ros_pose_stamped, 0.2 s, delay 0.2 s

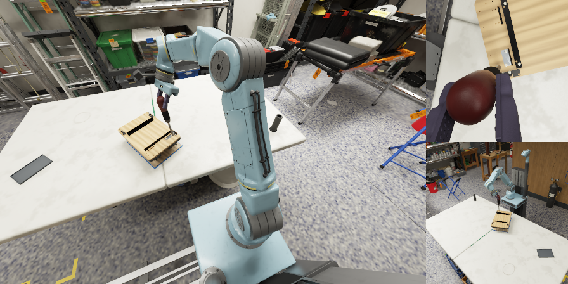R 556 199 310, -23 45 -86, 89 45 -1, 34. Base. Camera 12 159 669, 59 -21 -78, -34 -94 0
pose: {position: {x: 0.5562, y: 0.1986, z: 0.3105}, orientation: {x: -0.507, y: -0.821, z: -0.134, w: 0.225}}
gripper: {position: 0.0343}
base: {forward: 0.0000, left: 0.0000, turn_left: 0.000}

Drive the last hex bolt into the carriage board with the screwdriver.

pose: {position: {x: 0.5494, y: 0.2088, z: 0.3108}, orientation: {x: -0.239, y: -0.935, z: -0.062, w: 0.254}}
gripper: {position: 0.0258}
base: {forward: 0.0000, left: 0.0002, turn_left: 0.000}
